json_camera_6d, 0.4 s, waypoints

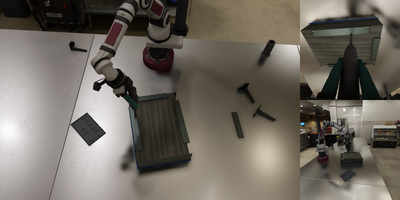R -58 4 1050, 41 51 76, 1 -83 55, 32. Camera 1108, 0 -54 -84
{"arm": {"position": [-0.058, 0.004, 1.050], "rotation": [-0.910, 0.219, 0.353, 0.014, -0.833, 0.552], "gripper": 0.032}}

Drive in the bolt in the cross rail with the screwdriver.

{"arm": {"position": [-0.057, 0.005, 1.054], "rotation": [-0.908, 0.215, 0.359, 0.014, -0.843, 0.538], "gripper": 0.000}}
